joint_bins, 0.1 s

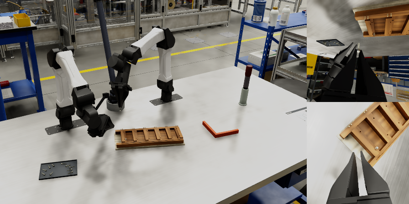R joints 4 0 124 54 54 56, 290 -156 89, -1 58 -81, 79 51 36, 11. L joints 73 4 103 35 108 18, 220 -74 140, 47 -46 -75, 74 67 5, 6. Camera 1417 -640 873, -75 47 -48, 52 85 2

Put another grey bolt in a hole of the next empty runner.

120 132 123 126 139 117 37 118 155 93 152 119 130 10
